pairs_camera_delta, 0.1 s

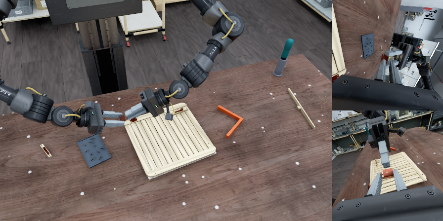R -175 34 1081, 88 6 47, 30 71 -64, 31. L -137 16 1076, -89 45 9, -35 -54 -76, 11. Base. Camera 1007, 1 -67 -74

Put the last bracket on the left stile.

R: position x=+0 y=+0 z=+0 grip=-31 | L: position x=-9 y=+6 z=+2 rotation rx=+0.0 ry=+0.0 rz=-0.1
